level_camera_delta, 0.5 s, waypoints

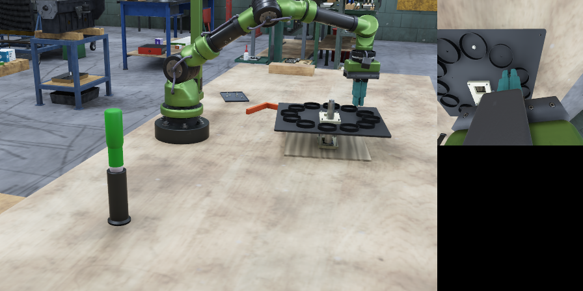R 427 381 1504, 0 100 0, 100 0 3, 5. Camera 504, 0 33 94, 100 -1 0

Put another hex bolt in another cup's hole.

R519508476500471500495
